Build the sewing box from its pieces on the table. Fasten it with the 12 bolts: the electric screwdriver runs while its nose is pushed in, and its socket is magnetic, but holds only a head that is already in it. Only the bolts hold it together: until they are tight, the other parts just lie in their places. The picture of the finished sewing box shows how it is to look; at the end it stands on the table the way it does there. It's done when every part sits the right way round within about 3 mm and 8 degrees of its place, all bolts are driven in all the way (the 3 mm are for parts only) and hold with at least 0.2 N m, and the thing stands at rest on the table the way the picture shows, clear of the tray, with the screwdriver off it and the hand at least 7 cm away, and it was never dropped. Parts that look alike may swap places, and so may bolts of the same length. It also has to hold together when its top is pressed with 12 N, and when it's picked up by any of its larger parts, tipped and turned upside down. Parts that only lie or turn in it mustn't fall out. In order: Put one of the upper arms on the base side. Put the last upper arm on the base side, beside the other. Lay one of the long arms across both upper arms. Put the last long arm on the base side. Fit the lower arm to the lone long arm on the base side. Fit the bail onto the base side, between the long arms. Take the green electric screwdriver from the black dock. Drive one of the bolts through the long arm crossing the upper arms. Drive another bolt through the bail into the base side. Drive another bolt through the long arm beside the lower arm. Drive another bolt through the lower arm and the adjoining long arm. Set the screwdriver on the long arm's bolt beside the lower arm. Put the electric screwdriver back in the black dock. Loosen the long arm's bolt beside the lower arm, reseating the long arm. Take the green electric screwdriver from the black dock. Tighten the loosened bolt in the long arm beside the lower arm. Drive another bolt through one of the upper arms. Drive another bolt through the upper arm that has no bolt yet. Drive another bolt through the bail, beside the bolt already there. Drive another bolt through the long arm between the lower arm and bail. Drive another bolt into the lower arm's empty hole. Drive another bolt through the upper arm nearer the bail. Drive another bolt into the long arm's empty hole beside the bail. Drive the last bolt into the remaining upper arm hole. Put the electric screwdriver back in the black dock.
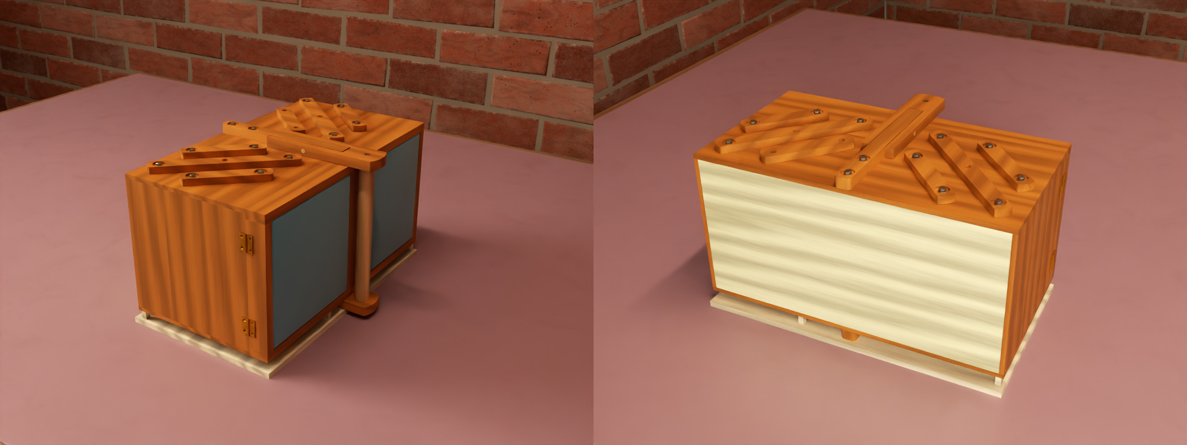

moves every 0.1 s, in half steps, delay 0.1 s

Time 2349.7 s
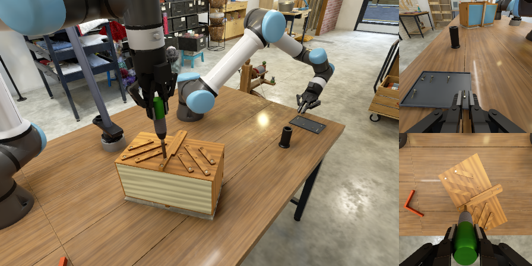C535 R470574375501600500569499572031 L624649507442552438427500568010

hold
hold
hold
hold
hold
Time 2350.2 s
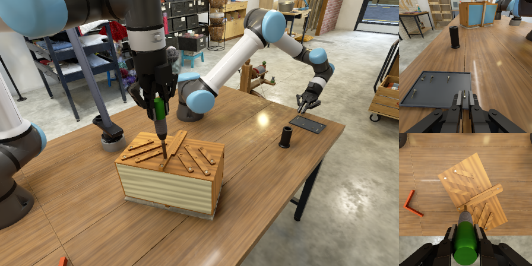C535 R470575375501600500569499572031 L624649507442552438427500568010

hold
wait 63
R499500501
hold
R500500500
hold
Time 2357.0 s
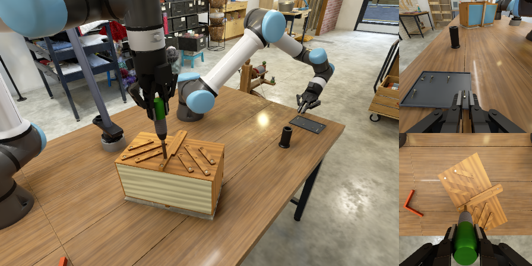C535 R470575376501600500569499572031 L624649507442552438427500568010

R500502500
hold
R500504500
hold
R500506500
hold
R500506500
hold
R500506500
hold
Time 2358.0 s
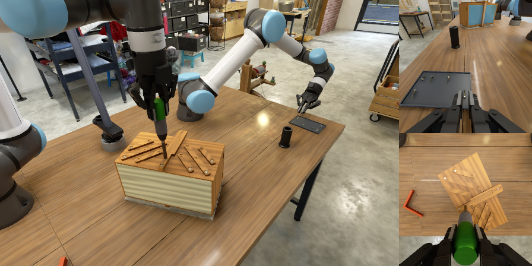C535 R470575376501600500569499572031 L624649507442552438427500568010

R500506500
hold
hold
hold
hold
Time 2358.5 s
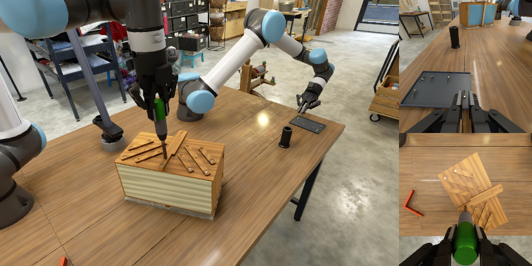C535 R470575375501600500569499572031 L624649507442552438427500568010

hold
hold
hold
hold
hold
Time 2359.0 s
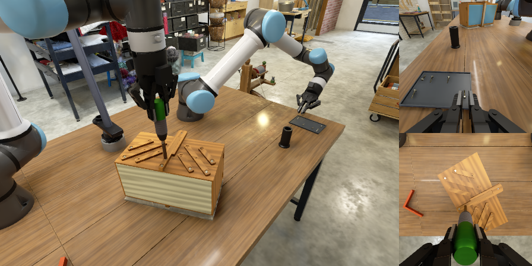C535 R470575376501600500569499572031 L624649507442552438427500568010

hold
hold
hold
hold
hold
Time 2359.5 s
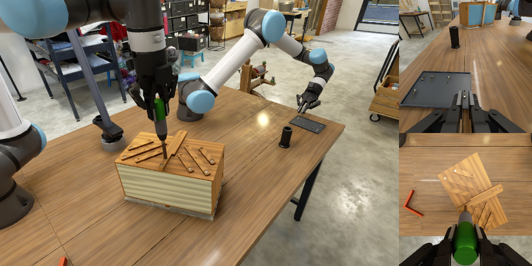C535 R470575376501600500569499572031 L624649507442552438427500568010

hold
hold
hold
hold
hold
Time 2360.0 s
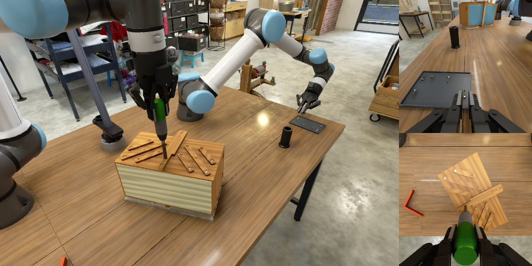C535 R470575376501600500569499572031 L624649507442552438427500568010

hold
hold
hold
hold
hold
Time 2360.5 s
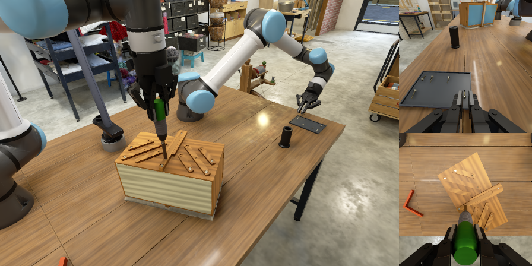C535 R470575376501600500569499572031 L624649507442552438427500568010

hold
hold
hold
hold
hold
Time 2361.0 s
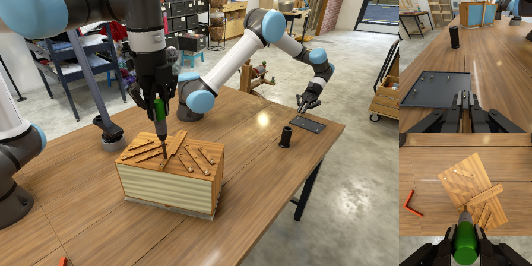C535 R470575376501600500569499572031 L624649507442552438427500568010

hold
hold
hold
hold
hold
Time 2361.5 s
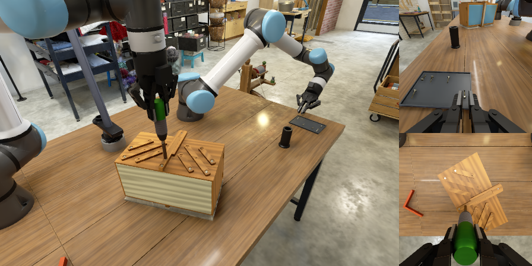C535 R470575376501600500569499572031 L624649507442552438427500568010

hold
hold
hold
hold
hold
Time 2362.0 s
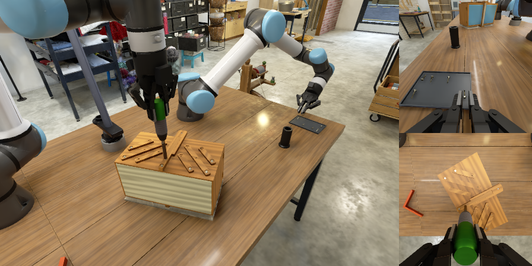C535 R470575376501600500569499572031 L624649507442552438427500568010

hold
hold
hold
hold
hold
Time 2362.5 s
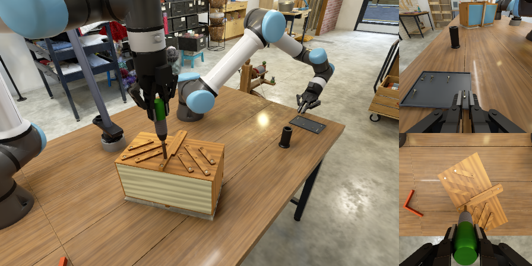C535 R470575376501600500569499572031 L624649507442552438427500568010

hold
hold
hold
hold
hold
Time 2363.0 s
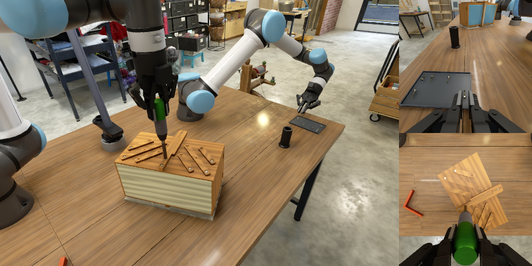C535 R470575376501600500569499572031 L624649507442552438427500568010

hold
hold
hold
hold
hold
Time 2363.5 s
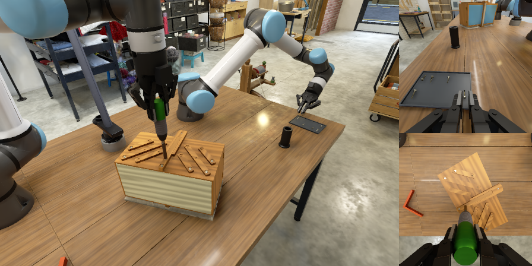C535 R470575376501600500569499572031 L624649507442552438427500568010

hold
hold
hold
hold
hold
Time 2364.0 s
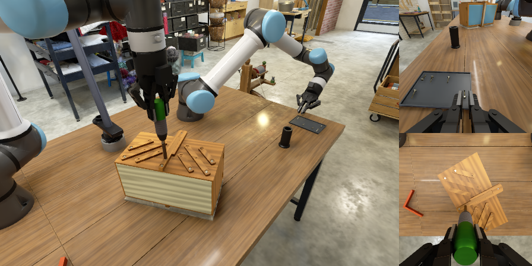C535 R470575376501600500569499572031 L624649507442552438427500568010

hold
hold
hold
hold
hold
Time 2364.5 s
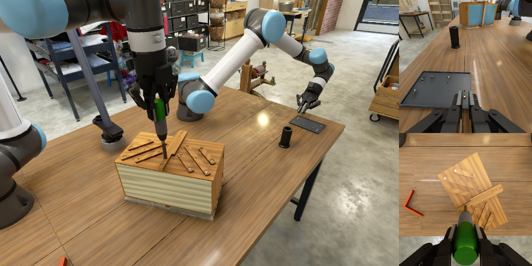C535 R470575376501600500569499572031 L624649507442552438427500568010

hold
hold
hold
hold
hold
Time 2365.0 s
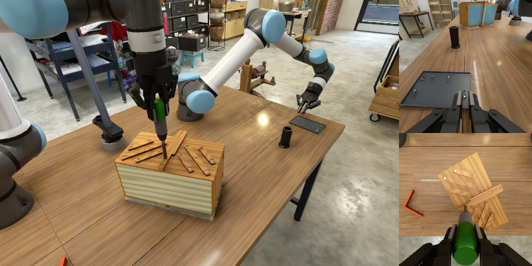C535 R470575376501600500569499572031 L624649507442552438427500568010

hold
hold
hold
hold
hold
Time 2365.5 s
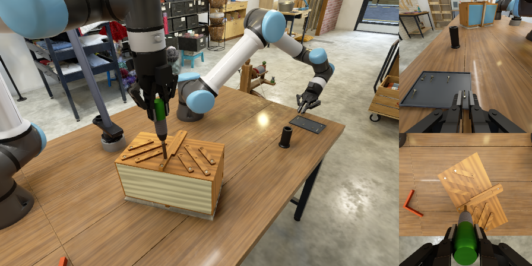C535 R470575376501600500569499572031 L624649507442552438427500568010

hold
hold
hold
hold
hold
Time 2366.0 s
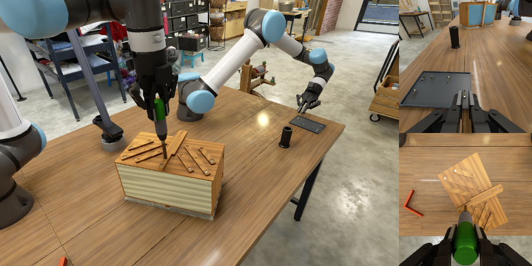C535 R470575376501600500569499572031 L624649507442552438427500568010

hold
hold
hold
hold
hold
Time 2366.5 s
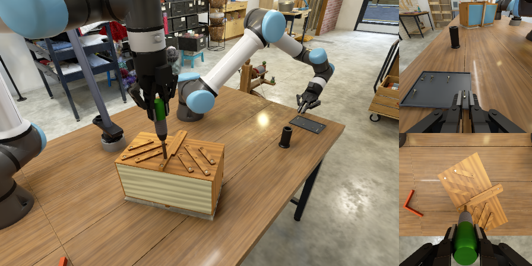C535 R470575376501600500569499572031 L624649507442552438427500568010

hold
hold
hold
hold
hold
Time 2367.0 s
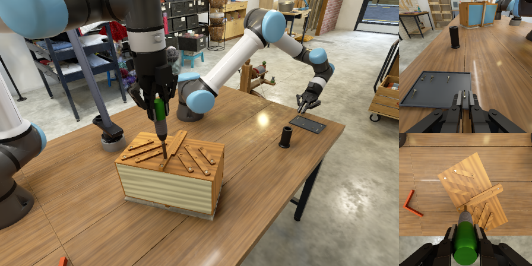C535 R470575376501600500569499572031 L624649507442552438427500568010

hold
hold
hold
hold
hold
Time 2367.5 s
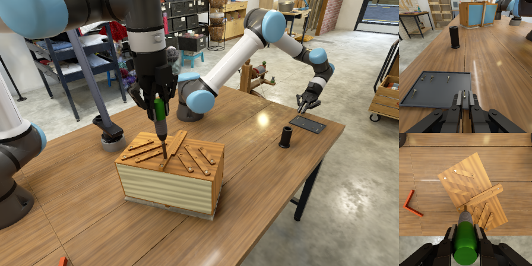C535 R470575376501600500569499572031 L624649507442552438427500568010

hold
hold
hold
hold
hold
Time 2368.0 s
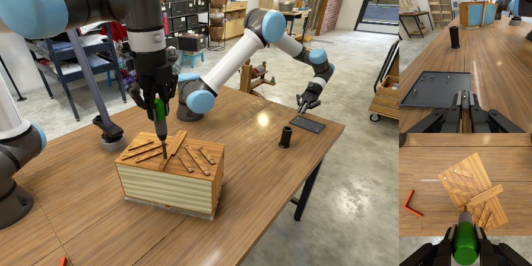C535 R470575376501600500569499572031 L624649507442552438427500568010

hold
hold
hold
R500506500
hold
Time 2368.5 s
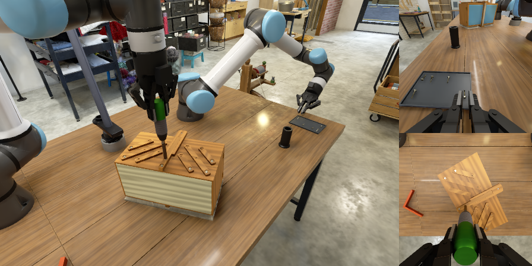C535 R470575376501600500569499572031 L624649507442552438427500568010

hold
R500508500
hold
hold
hold
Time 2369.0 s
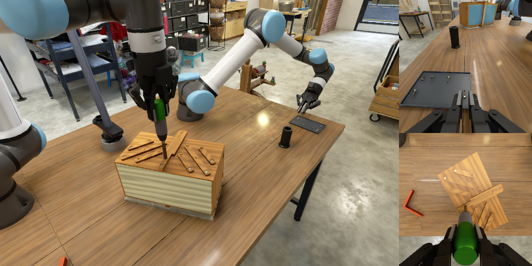C535 R470575376501600500569499572031 L624649507442552438427500568010

hold
hold
hold
R500508500
hold
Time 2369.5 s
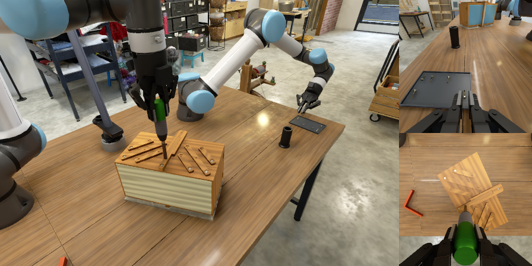C535 R470575376501600500569499572031 L624649507442552438427500568010

hold
hold
hold
hold
hold
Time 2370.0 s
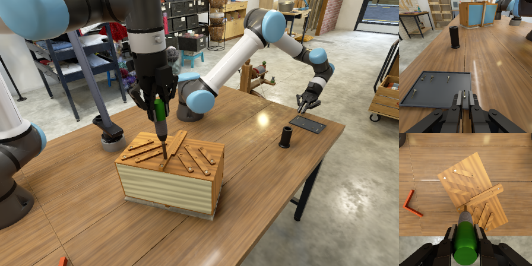C535 R470576376501600500569500572031 L624649507442552438427500568010

hold
hold
hold
hold
hold
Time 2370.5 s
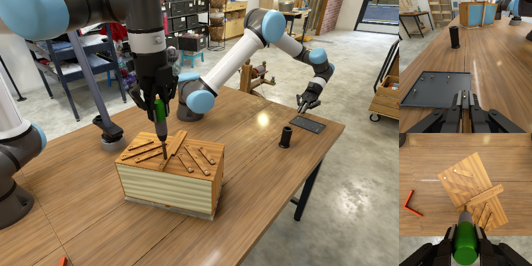C535 R470576375501600500569499572031 L624649507442552438427500568010

hold
hold
hold
hold
hold
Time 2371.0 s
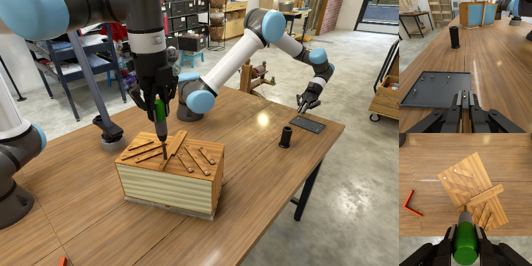C535 R470576376501600500569500572031 L624649507442552438427500568010

hold
hold
hold
hold
R500506500
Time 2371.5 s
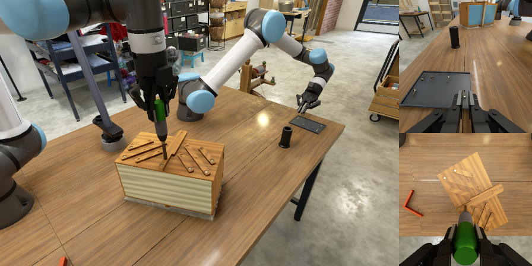C535 R470576376501600500569500572031 L624649507442552438427500568010

hold
R500508500
hold
hold
R499508499
